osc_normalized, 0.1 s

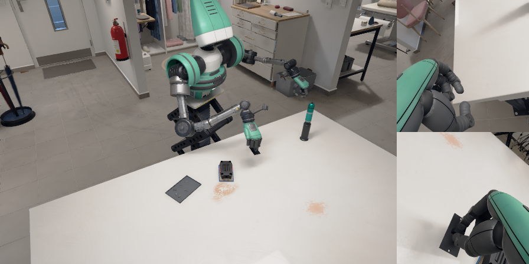R 515 -180 854, 0 1 -100, 86 -52 0, 0, tips 16 37 124, 16 56 126, 7 44 66, -10 41 59, -22 41 54. L 451 434 860, 0 0 -100, -100 0 0, 6, tips 18 -32 107, 18 -62 108, 6 -44 74, -10 -40 66, -22 -39 59. Base. Camera 1075 -1160 1738, -57 59 -58, 74 68 -4

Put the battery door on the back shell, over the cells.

[-0.051, -0.134, 0.002, 0.001, 0.002, -0.064, 1.00, 0.000, 0.000, 0.000, 0.000, 0.000, 0.000, 0.000, 0.000, 0.000, 0.000, 0.000, 0.000, 0.000, 0.000, 0.000, 0.000, 0.000, 0.000, 0.000, 0.000, 0.000, 0.88, 0.000, 0.000, 0.000, 0.000, 0.000, 0.000, 0.000, 0.000, 0.000, 0.000, 0.000, 0.000, 0.000, 0.000, 0.000, 0.000, 0.000, 0.000]
